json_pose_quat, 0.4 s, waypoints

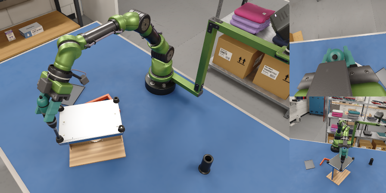R 626 79 343, 62 4 -78, 7 -100 1, 37. Camera 737 625 913, -49 -49 -72, -72 70 1
{"arm": {"position": [0.626, 0.079, 0.343], "rotation": [0.008, -0.944, -0.037, -0.329], "gripper": 0.037}}

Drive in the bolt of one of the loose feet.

{"arm": {"position": [0.626, 0.079, 0.338], "rotation": [0.009, -0.944, -0.036, -0.329], "gripper": 0.000}}
